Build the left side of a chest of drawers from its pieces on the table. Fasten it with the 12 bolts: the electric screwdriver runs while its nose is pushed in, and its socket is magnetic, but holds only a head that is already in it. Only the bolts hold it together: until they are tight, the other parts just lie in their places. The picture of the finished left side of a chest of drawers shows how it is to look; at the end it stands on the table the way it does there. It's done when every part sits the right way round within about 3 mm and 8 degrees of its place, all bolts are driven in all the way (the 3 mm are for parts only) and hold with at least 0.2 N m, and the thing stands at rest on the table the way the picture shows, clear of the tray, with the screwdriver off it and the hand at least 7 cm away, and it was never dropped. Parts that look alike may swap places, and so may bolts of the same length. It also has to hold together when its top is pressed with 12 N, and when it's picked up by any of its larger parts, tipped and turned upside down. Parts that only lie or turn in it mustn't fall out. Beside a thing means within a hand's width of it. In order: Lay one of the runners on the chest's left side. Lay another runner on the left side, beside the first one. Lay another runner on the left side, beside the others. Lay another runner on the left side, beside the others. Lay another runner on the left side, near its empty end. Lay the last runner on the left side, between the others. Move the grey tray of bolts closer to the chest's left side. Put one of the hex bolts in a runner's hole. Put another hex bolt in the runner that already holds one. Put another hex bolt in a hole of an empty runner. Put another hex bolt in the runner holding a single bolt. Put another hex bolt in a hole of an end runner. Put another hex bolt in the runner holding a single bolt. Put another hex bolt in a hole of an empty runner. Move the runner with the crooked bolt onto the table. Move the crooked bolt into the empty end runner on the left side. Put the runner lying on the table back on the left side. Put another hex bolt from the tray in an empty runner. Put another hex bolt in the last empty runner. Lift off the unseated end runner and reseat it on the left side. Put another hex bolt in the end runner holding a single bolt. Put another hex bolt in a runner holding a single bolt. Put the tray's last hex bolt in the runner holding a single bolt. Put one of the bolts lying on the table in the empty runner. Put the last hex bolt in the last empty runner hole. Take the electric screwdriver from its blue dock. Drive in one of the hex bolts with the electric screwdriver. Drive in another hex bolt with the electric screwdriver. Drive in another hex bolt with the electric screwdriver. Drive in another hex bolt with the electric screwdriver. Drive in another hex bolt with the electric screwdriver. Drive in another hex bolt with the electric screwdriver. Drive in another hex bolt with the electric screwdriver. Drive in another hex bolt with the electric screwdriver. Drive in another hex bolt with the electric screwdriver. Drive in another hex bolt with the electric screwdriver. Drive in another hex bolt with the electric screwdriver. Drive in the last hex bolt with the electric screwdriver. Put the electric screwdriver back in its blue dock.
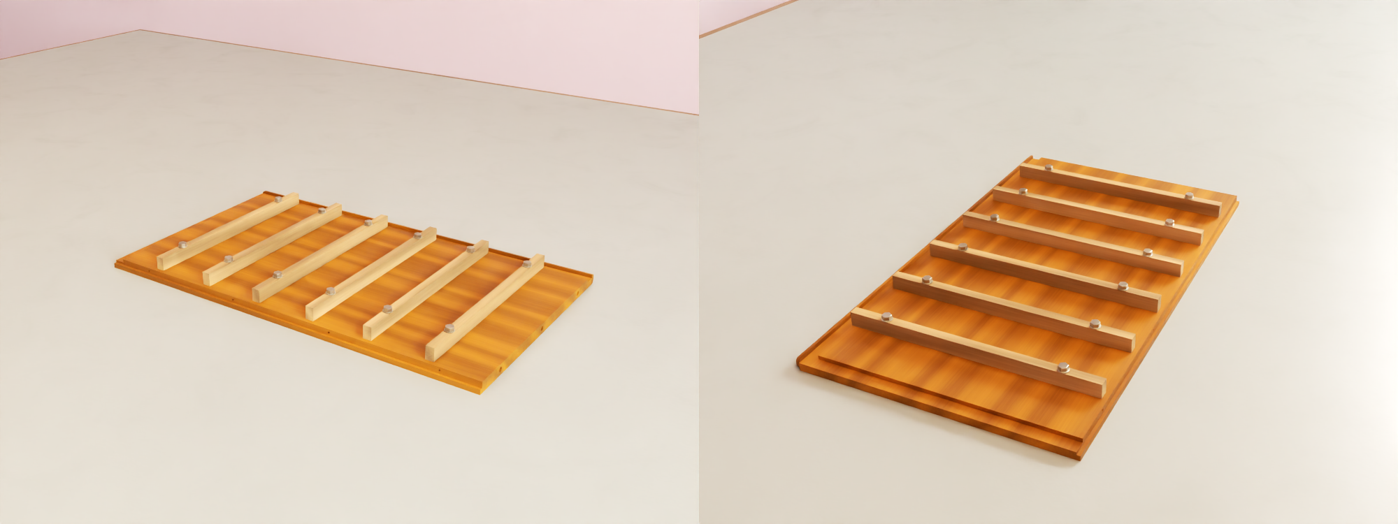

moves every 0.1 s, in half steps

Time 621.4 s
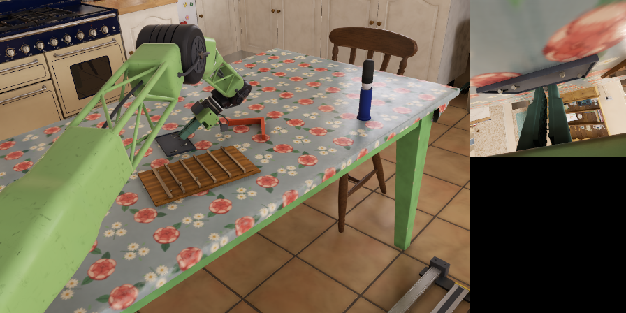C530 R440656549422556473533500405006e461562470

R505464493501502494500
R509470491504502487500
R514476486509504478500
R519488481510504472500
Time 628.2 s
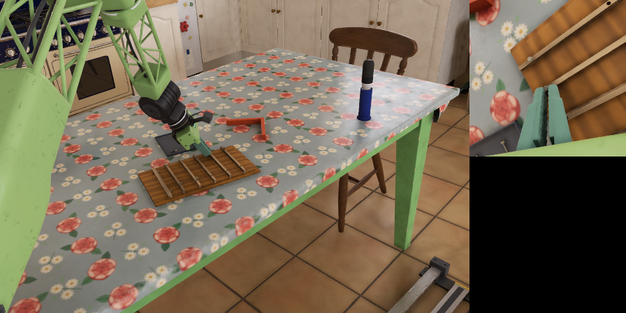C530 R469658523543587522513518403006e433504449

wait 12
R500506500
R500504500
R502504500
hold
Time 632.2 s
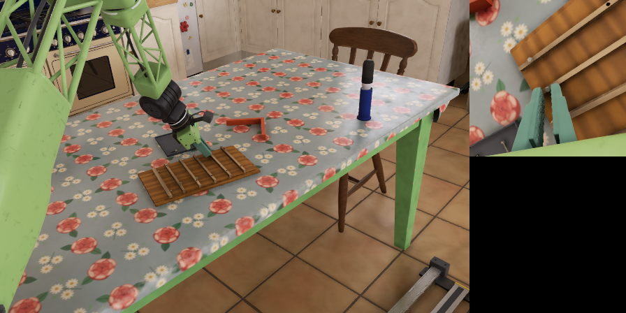C530 R469658523542588522513518403012e433504449

hold
hold
hold
hold
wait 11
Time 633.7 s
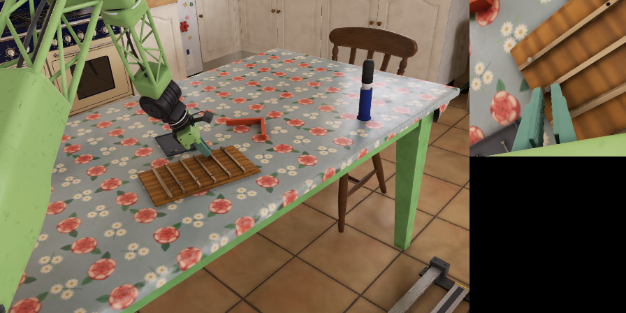C530 R469658523542588522513518403012e433504449

R500494500
R500488500
R500480502500500502500
R498474502499500504500
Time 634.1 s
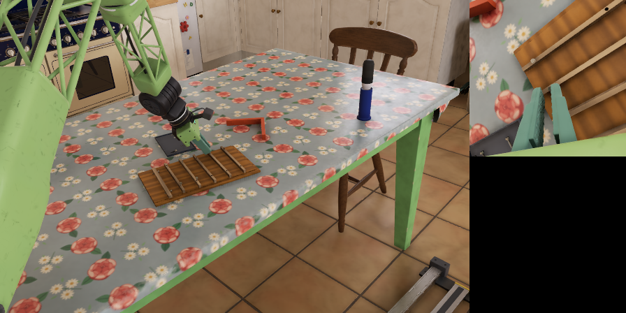C530 R469655523542588522513518403012e433502448

R494472503495500509500
R489474508494498515500
R487486510493498521500
R487496508492498524500
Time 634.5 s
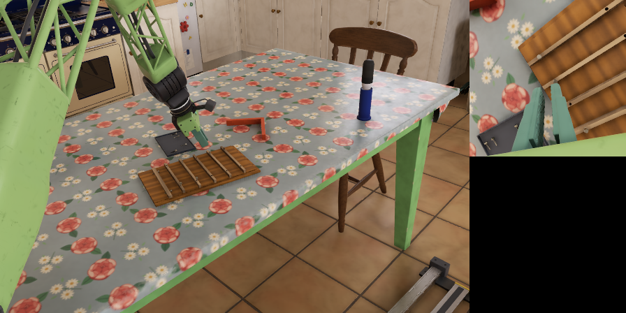C530 R467651524533593519512516402012e435499445

R487500508492498524500
R487502508492498524500
R485502510490496526500
R483506511488496528500
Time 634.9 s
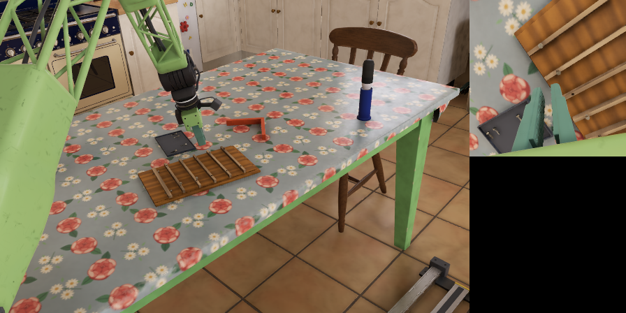C530 R464651526513598512512510401012e440500445

R481504511489496530500
R480502511489496534500
R478504512488496536500
R480504511486498537500
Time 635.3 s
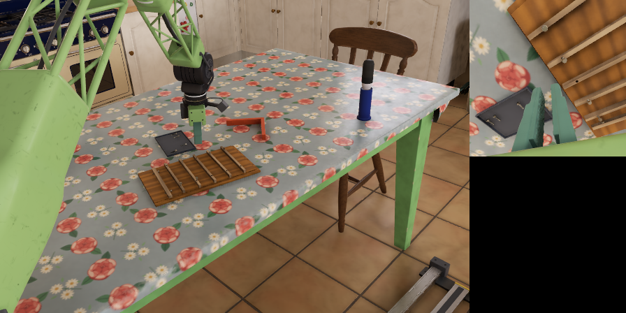C530 R459652529489599503513504401012e446505448

R480502513485498535500
R480500511488496536500
R480502511488496536500
R481502511488496536500
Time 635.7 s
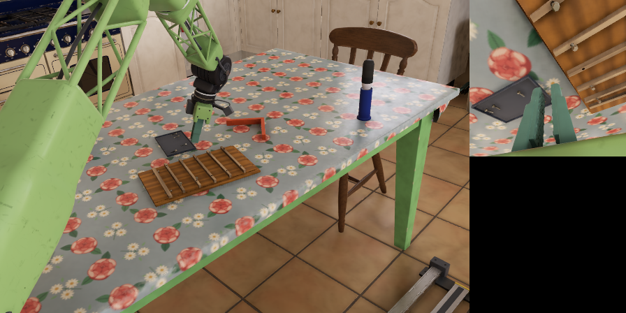C530 R455652531464593493515498401012e453515452

R480502513487496534500
R480500513487498534500
R482500513486498537500
R483500511486496537500
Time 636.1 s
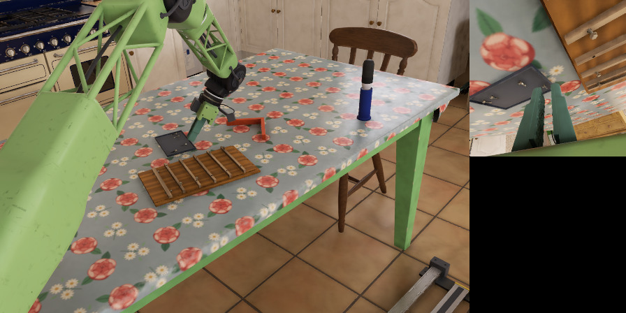C530 R451651534442580484518493402012e459527457

R483502511488496536500
R481500509487496534500
R485500508489498530500
R487500508490498524500
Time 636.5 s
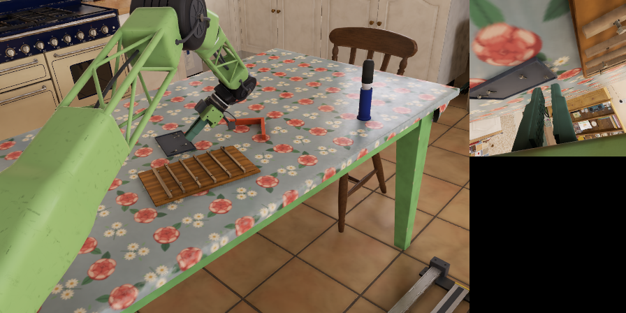C530 R448651536427565477523490403012e464542462

R491498506493498517500
R492500503496498511500
R496500501
hold
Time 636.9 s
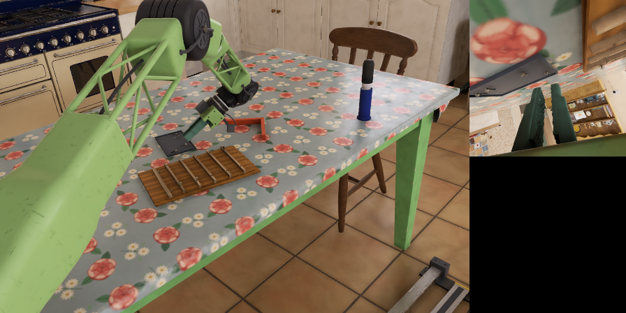C530 R446651537423558474525489404012e465548464

hold
hold
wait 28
R495502497
R487506496
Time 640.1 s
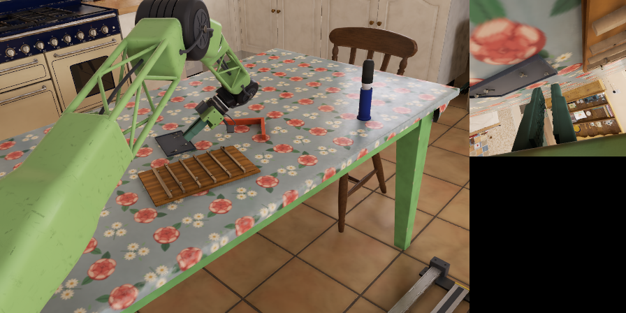C530 R445651537423557474525489404012e465548464

R478510491
R472516490
R470518489
R470518491498500500500
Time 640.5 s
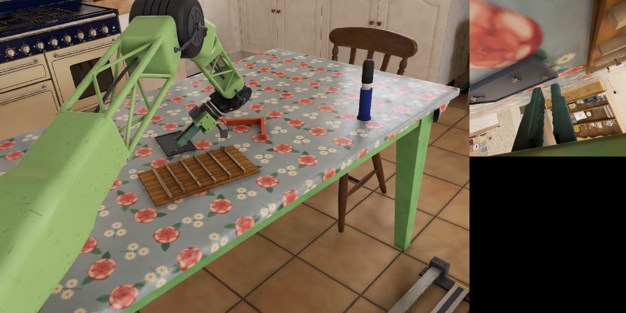C530 R440654535422557474525489404012e462547465

R477514494
R485514496
R493512495
R495510497
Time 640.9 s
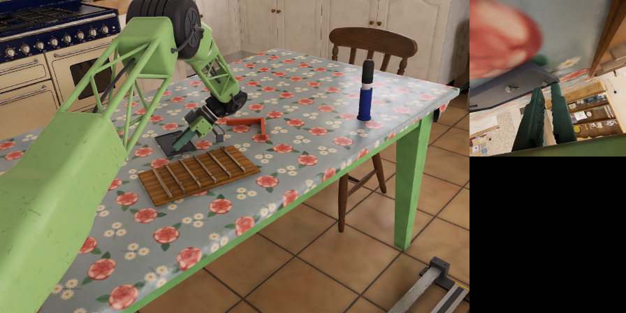C530 R437657534422557473525488404012e460547465

R496508499
R496508501
R498506500
R500504500
hold
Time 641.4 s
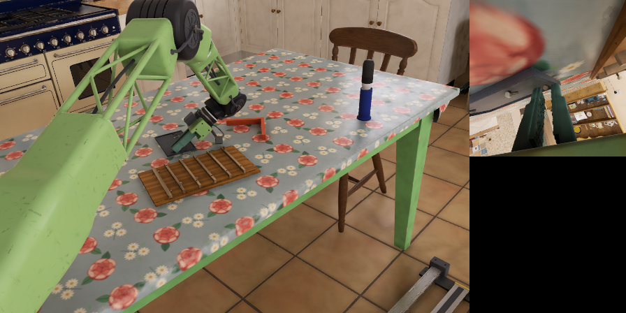C530 R436658534422557473525488404012e460548466

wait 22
R500502500
R498500500
hold
hold
hold
hold
hold
hold
hold
hold
hold
hold
hold
hold
hold
hold
hold
hold
hold
hold
hold
hold
hold
R500500500500500500488
hold
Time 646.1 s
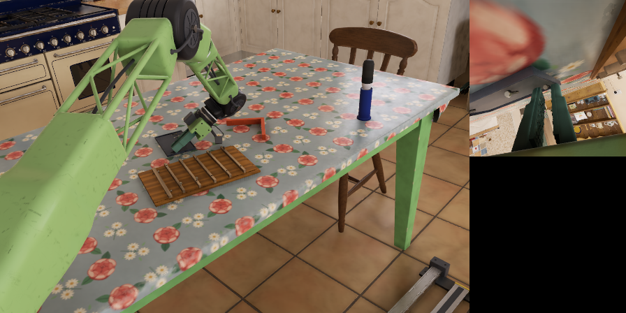C530 R436658534422557473525488404009e459548466

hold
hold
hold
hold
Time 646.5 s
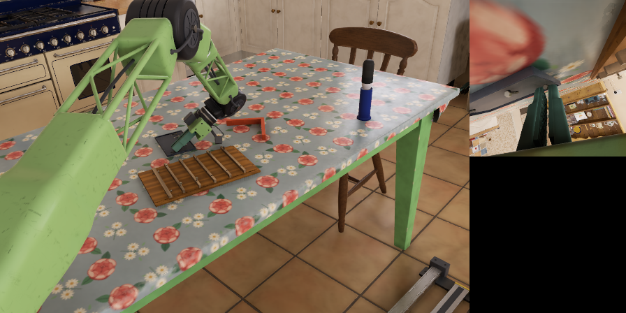C530 R436658534422557473525488404005e459548466

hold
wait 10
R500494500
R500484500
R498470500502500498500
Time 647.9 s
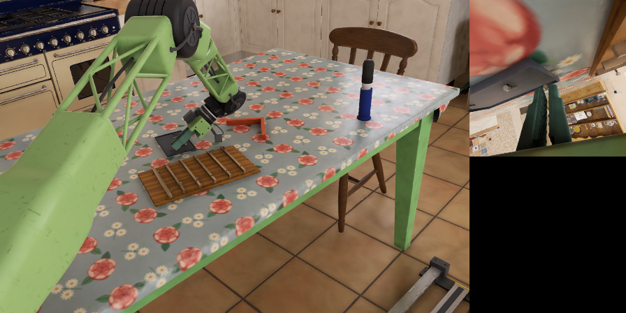C530 R436656534422557473524488404006e459547465

R500462500501500496500
R505462495505500491500
R511470492506500485500
R514480486508502476500
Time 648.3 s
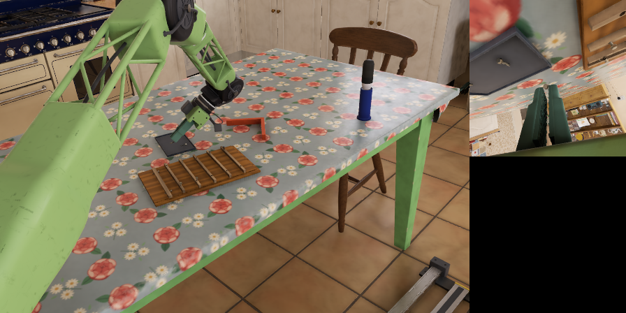C530 R437649532427564476523490403006e458538462

R516490485511502468500
R518496483514500463500
R520502485514500461500
R520504485514500461500
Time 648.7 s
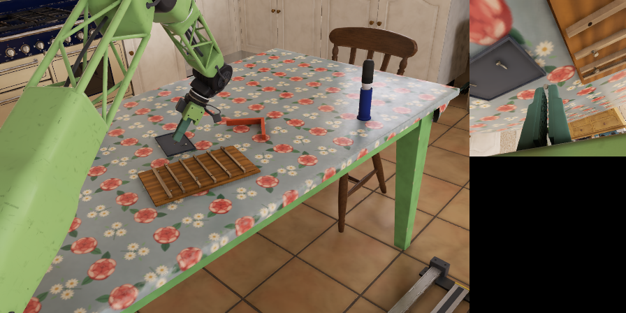C530 R441649529446583484520494402005e453522456

R522502484514502463500
R522502484514502463500
R522502486514502461500
R520498487514500461500
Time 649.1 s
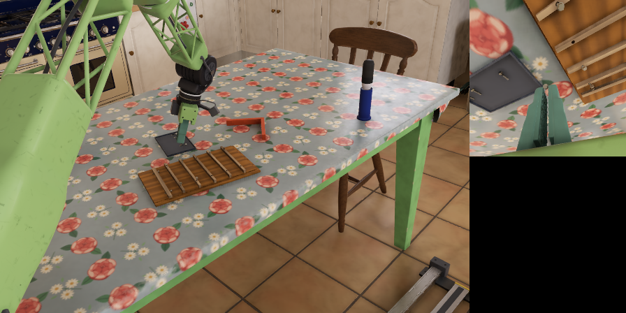C530 R445650526470595494518499402005e446510450

R520496485514500461500
R522498482514502461500
R522500484514502461500
R522500486514502463500
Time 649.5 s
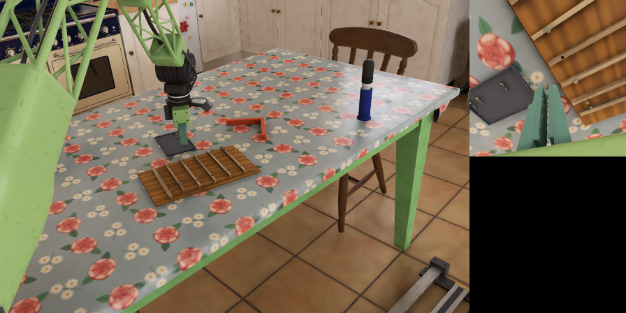C530 R450649523497600505517505402005e439500445

R520498487513502466500
R517500489511500470500
R515500492510500472500
R515498490508502474500
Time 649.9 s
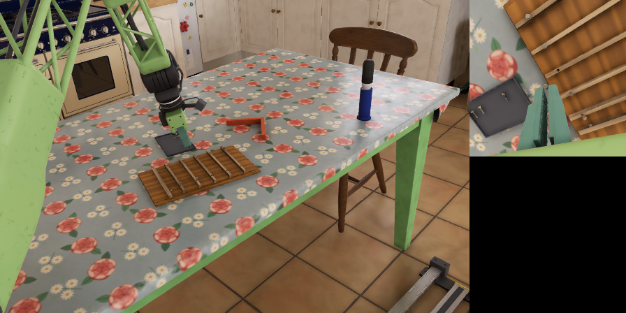C530 R454649521516598512518509402005e433496443

R513500490508502476500
R515502490508502476500
R515504490508502476500
R513508490509500478500
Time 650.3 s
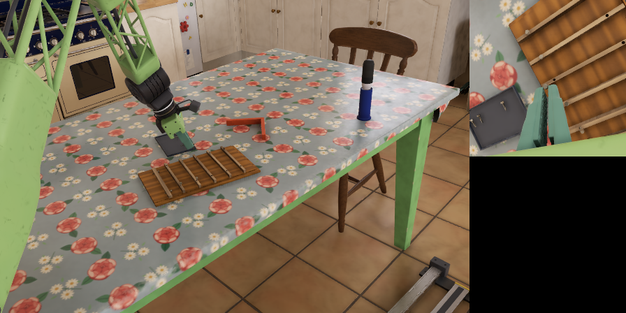C530 R457649518534592519519513403005e428495443

R511514492507500481500
R507520495504500487500
R504520497503500493500
R502516498
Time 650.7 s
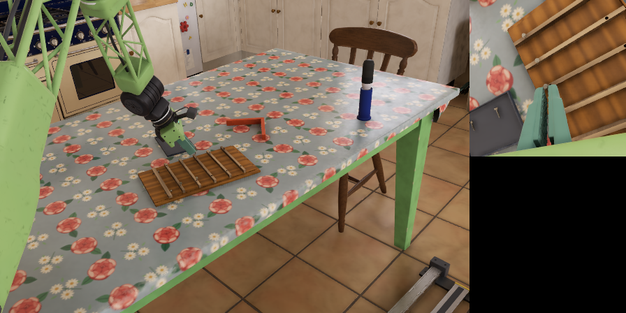C530 R458653517541589522520514403005e426498445

R500512500
R500508500
hold
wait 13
R500500502
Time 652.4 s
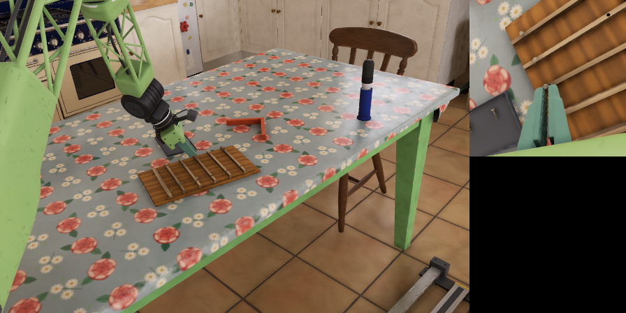C530 R458655517541588522520514403005e426499446

R502500502
hold
hold
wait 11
R500504500
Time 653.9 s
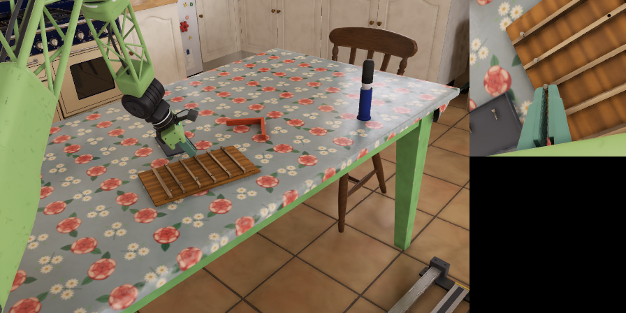C530 R459655517541588522520514403005e426499446

R500506500
R500506500
R500506500
R500508500
